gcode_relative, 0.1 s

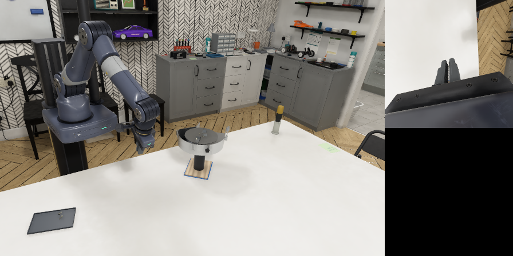R 515 81 216, -38 7 -92, -91 13 38, 6. Base. Camera 1276 -364 776, -64 61 -46, 67 74 5

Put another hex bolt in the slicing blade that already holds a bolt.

G91 G1 X6.0 Y22.9 Z5.1 A2.8 B-1.9 C4.0 S0.2
